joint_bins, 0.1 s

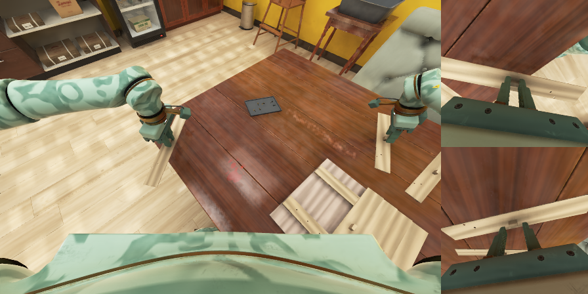R joints 81 57 -83 43 -144 99 -100, 497 -659 28, -21 -34 -92, 86 -51 -1, 34. L joints 93 45 -94 117 -131 101 -60, 445 176 76, 0 -1 -100, -98 21 -1, 17. Torso joints 243. Base. Head 0 60. Camera 175 0 500, 50 0 -87, 0 -100 0

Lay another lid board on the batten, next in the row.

127 127 128 126 129 126 128 79 128 128 128 128 128 128 128 23 128 128 128 128 128 128
